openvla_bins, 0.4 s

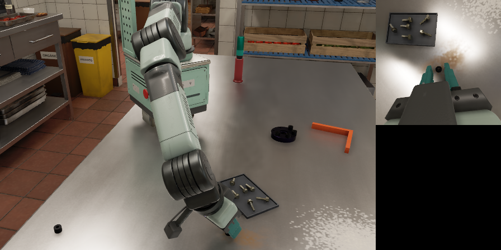R 88 220 730, 39 60 70, 66 35 -67, 30. Camera 1318, 0 -89 -46

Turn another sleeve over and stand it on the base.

127 132 131 134 159 134 82
